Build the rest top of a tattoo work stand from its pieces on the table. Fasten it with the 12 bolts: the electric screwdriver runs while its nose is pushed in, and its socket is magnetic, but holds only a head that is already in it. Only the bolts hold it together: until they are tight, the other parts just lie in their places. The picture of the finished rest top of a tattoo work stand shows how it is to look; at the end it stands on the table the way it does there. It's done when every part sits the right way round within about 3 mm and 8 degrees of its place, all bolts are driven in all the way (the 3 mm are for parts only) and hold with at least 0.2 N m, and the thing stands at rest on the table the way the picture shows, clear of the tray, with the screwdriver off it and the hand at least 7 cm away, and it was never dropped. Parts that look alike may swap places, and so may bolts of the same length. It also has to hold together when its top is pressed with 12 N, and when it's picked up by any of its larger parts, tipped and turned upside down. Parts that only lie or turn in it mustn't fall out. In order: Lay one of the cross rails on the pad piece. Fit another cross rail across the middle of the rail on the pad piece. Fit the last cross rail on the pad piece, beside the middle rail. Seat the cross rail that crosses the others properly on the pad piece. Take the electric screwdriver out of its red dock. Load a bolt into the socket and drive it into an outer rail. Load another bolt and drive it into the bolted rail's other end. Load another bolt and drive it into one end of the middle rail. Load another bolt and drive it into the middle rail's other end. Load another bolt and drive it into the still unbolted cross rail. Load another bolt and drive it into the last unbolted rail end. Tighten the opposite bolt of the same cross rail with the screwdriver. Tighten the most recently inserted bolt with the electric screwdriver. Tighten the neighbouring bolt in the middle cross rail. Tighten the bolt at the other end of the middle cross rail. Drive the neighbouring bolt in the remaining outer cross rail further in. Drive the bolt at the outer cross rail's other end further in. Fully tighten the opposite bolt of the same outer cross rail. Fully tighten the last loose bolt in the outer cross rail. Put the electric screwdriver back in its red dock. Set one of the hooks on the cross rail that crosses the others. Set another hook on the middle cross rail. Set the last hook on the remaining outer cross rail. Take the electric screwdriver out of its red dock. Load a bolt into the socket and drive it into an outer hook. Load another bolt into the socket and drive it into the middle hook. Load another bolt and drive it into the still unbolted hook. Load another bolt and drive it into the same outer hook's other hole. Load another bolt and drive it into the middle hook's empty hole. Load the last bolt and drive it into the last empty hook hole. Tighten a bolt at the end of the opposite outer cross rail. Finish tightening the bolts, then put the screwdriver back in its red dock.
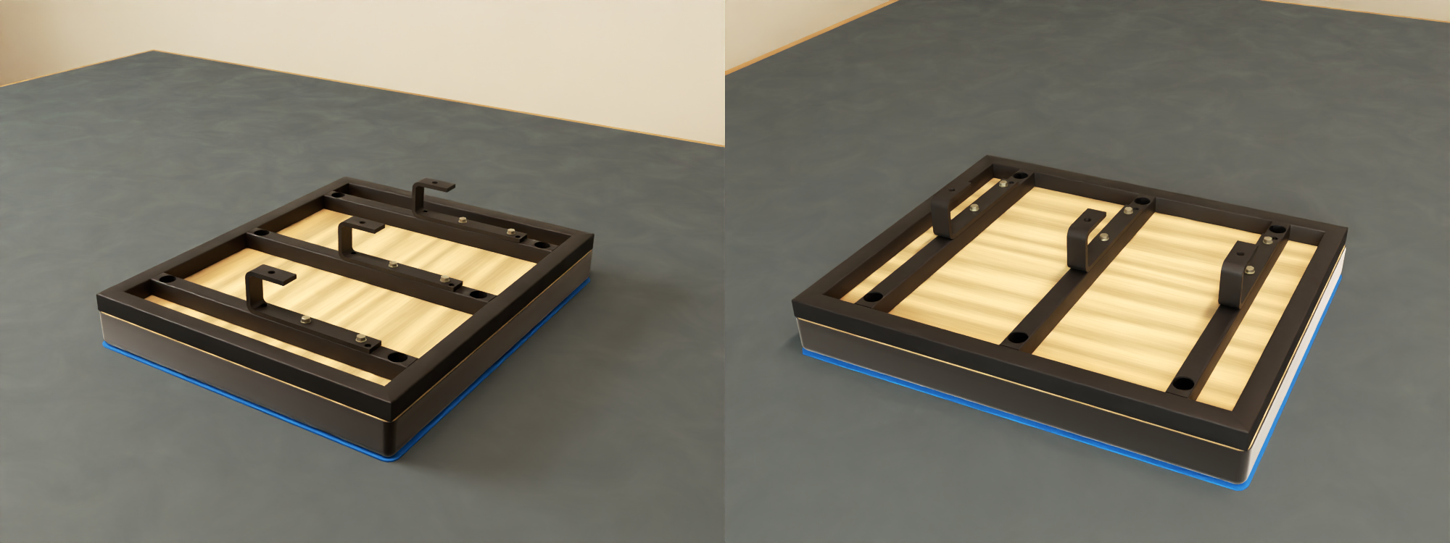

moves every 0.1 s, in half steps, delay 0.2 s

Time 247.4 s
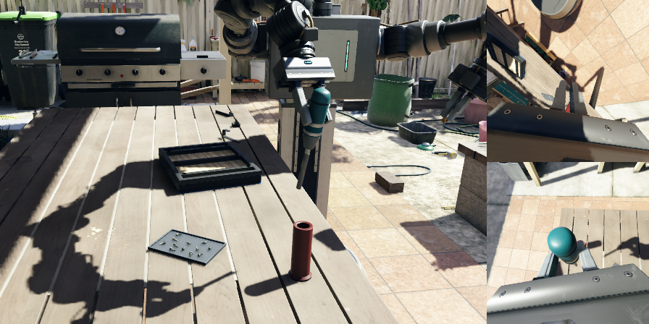C520 R538557472529580447414497448036e494504567 L632573544447585497557533425009e700514601

R511498585505446495500 L517508504492494501500
R514498589505446493500 L517508504490494501500
R515496595503446490500e426492522 L517508506490496501500
R513496601501446490500 L519508508492496501500
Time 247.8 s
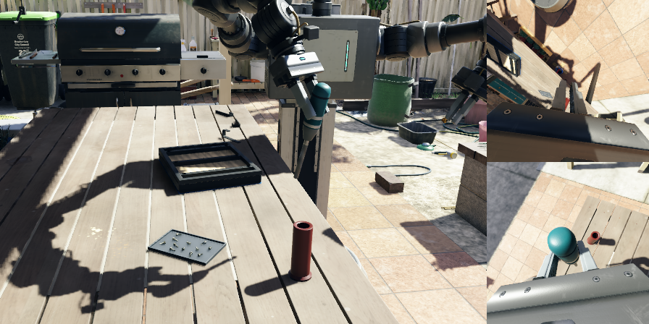C520 R540557485545581462435500424036e483502569 L635575544447584491560529425009e703516605

R512498609498446488500 L519508510492494501500
R511498614498446486500 L517506510490494501500
R510496620498448482500 L516506512490496501500
R511494626495448480500 L514506512492496501500
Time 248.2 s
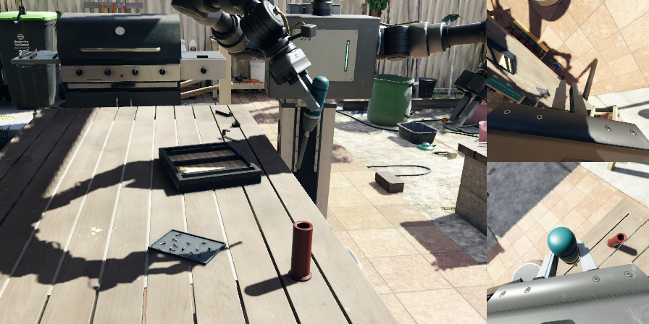C520 R543557508562577484470504405036e465501575 L639576546447583483563525426009e709519611

R508494624495452480500 L511504511494496501500
R507494614496458482500 L509502507
R504496590496468484500
R502498562496476488500 L502502502
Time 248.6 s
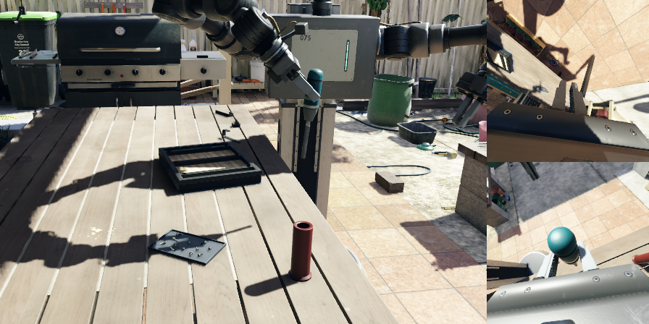C520 R545556528572569501499502400036e454504579 L641577547447582478564522426009e712521615

R501498534
R502498514500494498500
hold
hold
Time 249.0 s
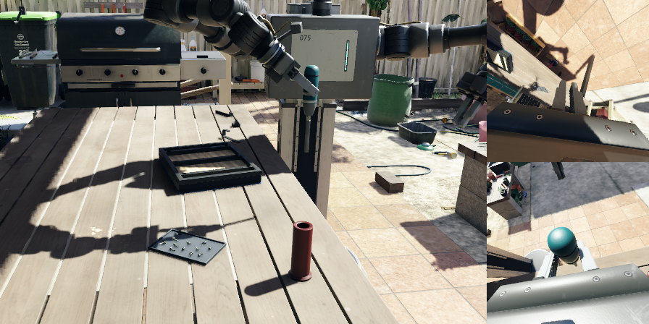C520 R545556540576565510513500401036e447508582 L642578548447582478564522426009e712521616

hold
hold
hold
hold
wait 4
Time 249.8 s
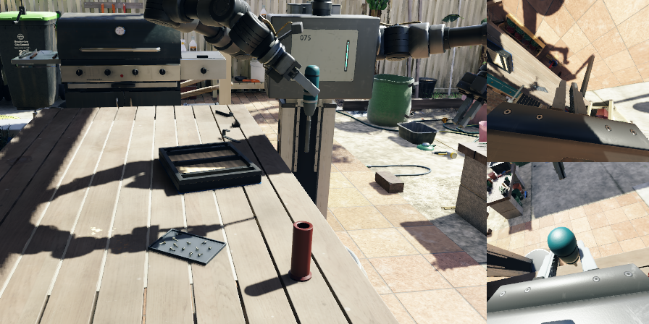C520 R545556539576565510513500401036e447508582 L642578548447582478564522426009e712521616

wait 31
R498494502e500492502 L500496500
R498486502 L500488500e500484502
R500474502e500474502 L500476502
R500464500e500464500 L500464502e500464502
R500454500e500452500 L500454502e500456500
R498444502e498446500 L500446500e500446500
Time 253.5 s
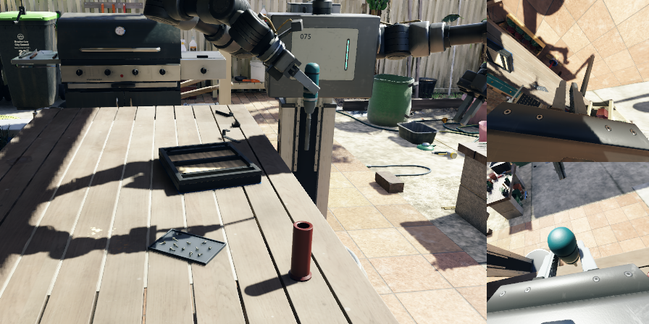C520 R545553540576565510513500401036e447503582 L642575548447582478564522426009e712517616

R500436502e498438500 L500438500e500436500
R500428502e498430500 L498430500e500430500
R500422500e498422498 L500424502e502424500
R500418500e496418497 L500420502e504420497
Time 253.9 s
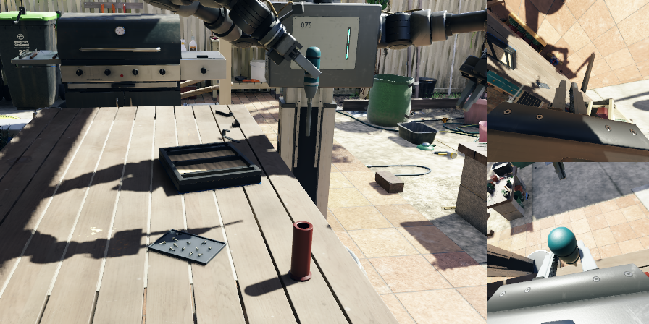C520 R545542540576565510513500401036e448491583 L642563547447582478564522426009e712505616

R498418500e495416493 L500418502e504418497
R498420502e492416489 L500420502e505418493
R500422502e492416485 L500424502e507420493
R500426502e489418481 L500428500e509424491
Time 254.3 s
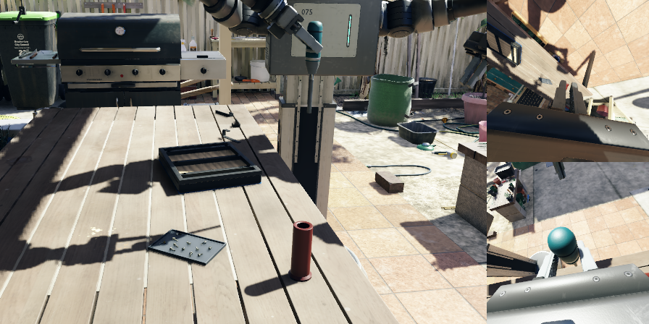C520 R545526539576565510513500401036e449476585 L642548548447582478564522426009e711490617

R500432500e487422480 L500434500e511428489
R500440500e485430476 L500442500e513436488
R500452500e484440474 L500452502e514446486
R498460500e484448474 L500462502e514456486
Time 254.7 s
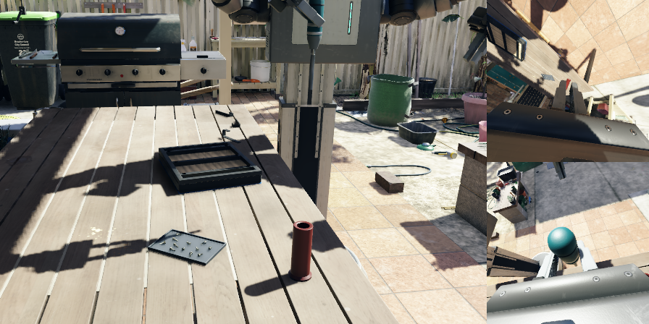C520 R545512539576565510513500401036e449464586 L642534547447582478564522426009e710477618

R498474500e484460474 L500474500e514468486
R500484502e485474476 L500486500e513482488
R500494502e487486480 Le513492490
Re490492485
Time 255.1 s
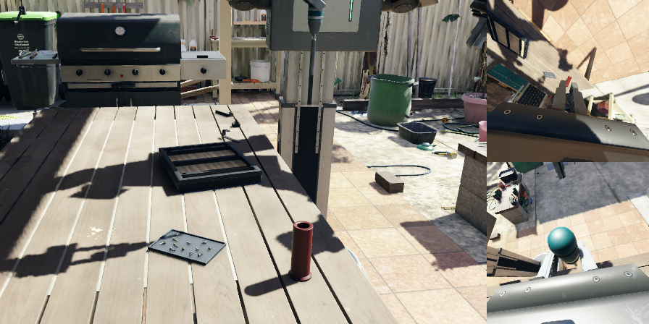C520 R545506539576565510513500401036e449458585 L642527547447582478564522426009e711471617

Le505498495
hold
hold
hold
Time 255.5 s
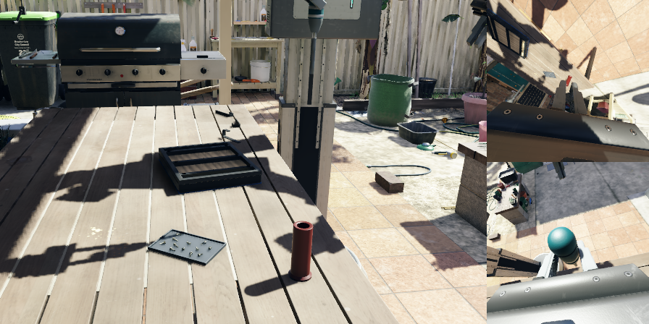C520 R545505539576565510513500401036e447456582 L642527547447582478564522426009e712470616

hold
hold
B498500502
R508496499 L507498505500498500500 B489500512
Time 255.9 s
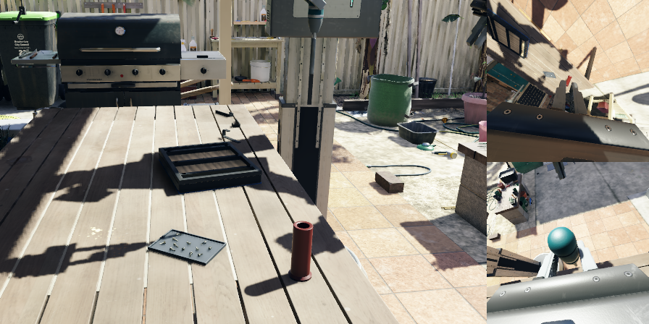C520 R545505540576565510513500401036e447456582 L642527548447582478564522426009e712470616

R528496498500494498500 L527498519498494500500 B474499529
R555494505500488500500 L551496540498488500500 B462498544
R568488522498488500500 L562494558498488500500 B459498547
R549486523 L543494548498492500500 B466499537
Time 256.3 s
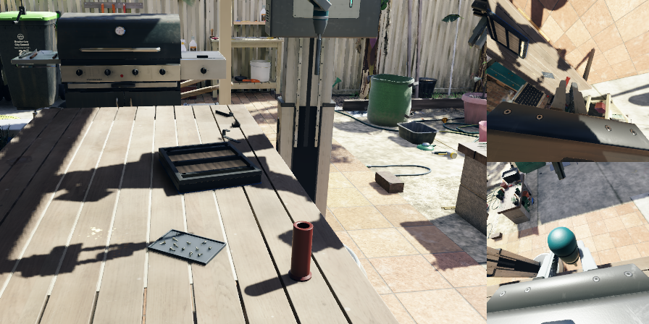C520 R555507543575564517521501402036e459456580 L650528559449582474570522432009e718471642

R498492508498502500500 L498496506498500500500 B482500519
R444504480502508498500 L452502454502508498500 B499500504
R419516459504512498500 L433508423504512498500 B514500498
R430516463504510498500 L443506435504510498500 B527500499
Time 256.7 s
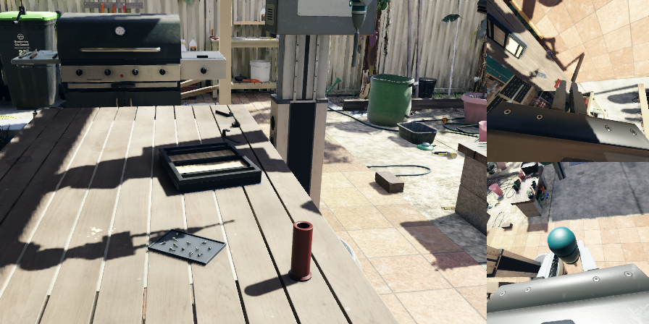C520 R574503562572566524533499406036e466456581 L666526589452581465578521441009e720472663

R468502488 L474502474502506500500 B537500501
B546500501
B553500501
B560500501
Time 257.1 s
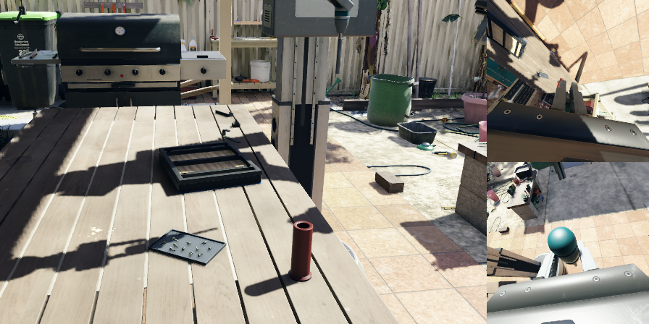C520 R563506543574564521527500404036e463456570 L657527565451582471574521437009e720471641

B564500500
R482506486502502498500 L486500486 B567500500
B565500500
B564500500
